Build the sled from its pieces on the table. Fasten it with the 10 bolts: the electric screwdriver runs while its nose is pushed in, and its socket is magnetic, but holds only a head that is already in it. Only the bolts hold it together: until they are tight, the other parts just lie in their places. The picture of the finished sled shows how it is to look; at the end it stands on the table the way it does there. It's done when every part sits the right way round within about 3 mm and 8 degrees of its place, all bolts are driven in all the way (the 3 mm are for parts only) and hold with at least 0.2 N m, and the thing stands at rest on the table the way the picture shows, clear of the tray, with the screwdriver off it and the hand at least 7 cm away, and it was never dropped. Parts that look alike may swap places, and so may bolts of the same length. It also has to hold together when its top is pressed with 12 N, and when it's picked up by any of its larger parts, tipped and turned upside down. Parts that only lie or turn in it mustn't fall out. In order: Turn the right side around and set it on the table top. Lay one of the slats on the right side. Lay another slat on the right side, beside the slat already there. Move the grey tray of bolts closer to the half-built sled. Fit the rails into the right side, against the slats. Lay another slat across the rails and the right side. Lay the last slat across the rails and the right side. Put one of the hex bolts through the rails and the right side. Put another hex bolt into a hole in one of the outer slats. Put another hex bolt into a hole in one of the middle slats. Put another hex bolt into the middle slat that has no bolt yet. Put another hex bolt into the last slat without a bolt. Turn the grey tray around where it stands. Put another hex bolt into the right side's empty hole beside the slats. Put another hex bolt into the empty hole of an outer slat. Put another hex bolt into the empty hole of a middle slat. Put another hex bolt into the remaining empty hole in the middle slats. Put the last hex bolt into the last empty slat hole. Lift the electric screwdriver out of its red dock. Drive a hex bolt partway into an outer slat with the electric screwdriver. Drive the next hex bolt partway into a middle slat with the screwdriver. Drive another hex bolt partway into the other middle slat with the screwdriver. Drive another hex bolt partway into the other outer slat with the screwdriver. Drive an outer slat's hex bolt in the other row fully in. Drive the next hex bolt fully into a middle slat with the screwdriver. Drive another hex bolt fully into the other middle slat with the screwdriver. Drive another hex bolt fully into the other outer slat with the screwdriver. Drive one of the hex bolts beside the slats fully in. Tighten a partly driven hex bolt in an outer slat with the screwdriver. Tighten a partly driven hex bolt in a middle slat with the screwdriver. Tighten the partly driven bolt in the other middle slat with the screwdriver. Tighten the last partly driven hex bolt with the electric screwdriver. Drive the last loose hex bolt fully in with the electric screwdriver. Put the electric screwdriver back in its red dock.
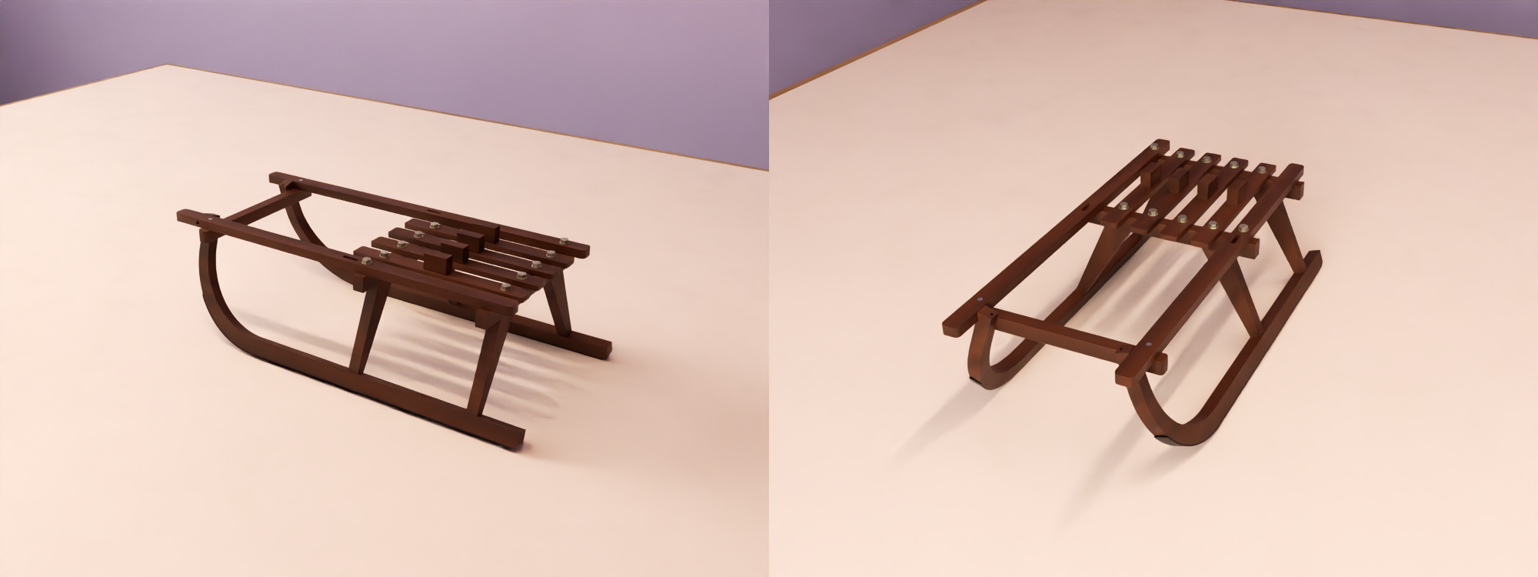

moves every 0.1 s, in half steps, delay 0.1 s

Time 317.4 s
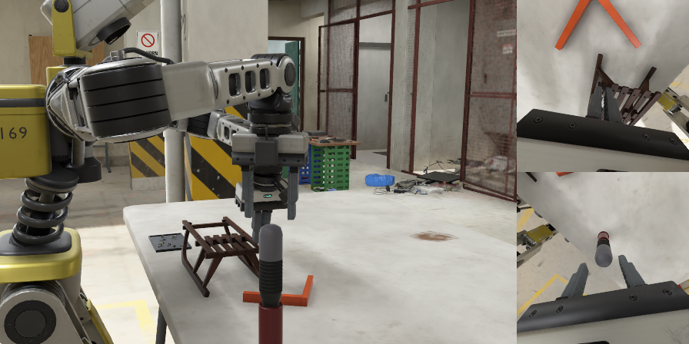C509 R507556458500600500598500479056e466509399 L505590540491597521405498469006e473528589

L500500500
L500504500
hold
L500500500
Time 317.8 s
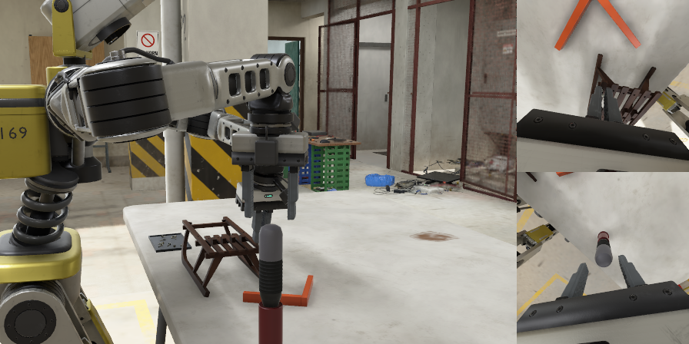C509 R507556458500600500598500479056e466509399 L505590540491597521405498469006e473528589

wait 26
L500500500500498502500
L500498500501496506500
hold
hold
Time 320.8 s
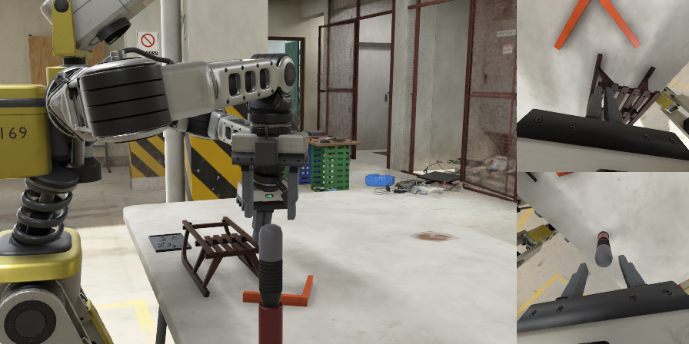C509 R507556458500600500598500479056e466509399 L505589540488597521406495467006e473528588

L500502500
L500504500
hold
L500504500
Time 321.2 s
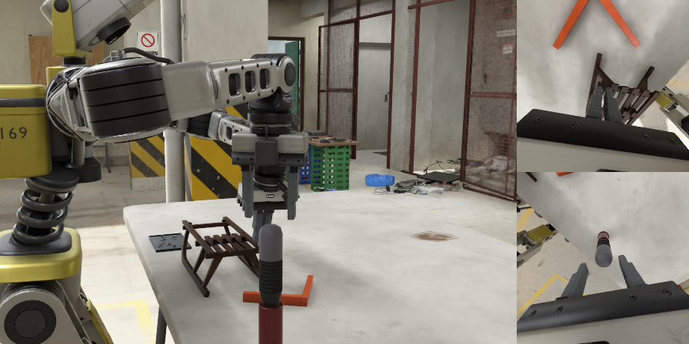C509 R507556458500600500598500479056e466509399 L505590540488597521406495467006e473528588

L500504500
L500504500
L500504500
L500504500
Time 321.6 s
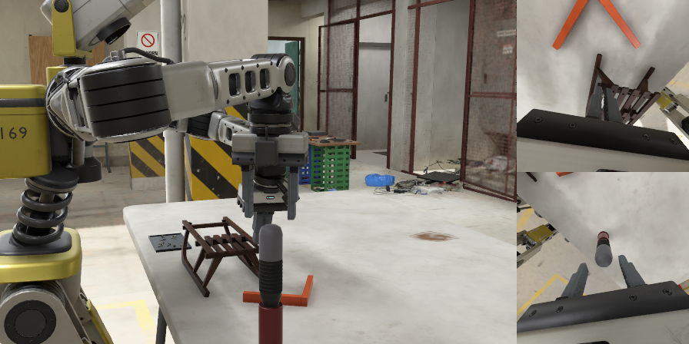C509 R507556458500600500598500479056e466509399 L505591540488597521406495467006e473528588

L500504500
L500504500
hold
L500502502
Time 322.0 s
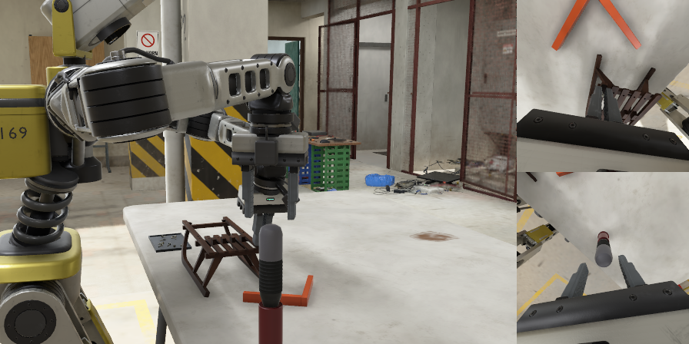C509 R507556458500600500598500479056e466509399 L505591540488597521406495467006e473529588

hold
hold
L500500500
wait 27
L500500500502500500500
L502500500508502500500
L502500500508502500500
